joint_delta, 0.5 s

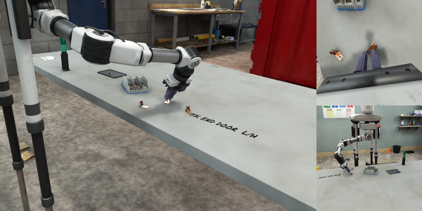R joints 91 79 -97 82 -69 83 -94, 631 -322 797, 7 51 -86, 99 -14 0, 14. Torso joints 641. Base. Camera -193 -1081 1210, 65 65 -38, 72 -69 4

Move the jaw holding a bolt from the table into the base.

R454557477553417506448500 B500500500
